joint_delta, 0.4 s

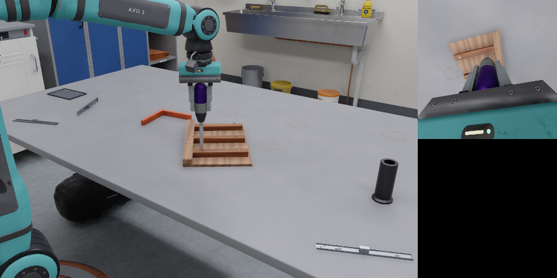R joints -4 -6 110 0 76 -54, 583 32 162, 0 -1 -100, -84 54 -1, 35. Base. Camera 40 -858 526, 49 77 -41, 84 -54 -1

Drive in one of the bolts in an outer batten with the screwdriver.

R500501504501495500490
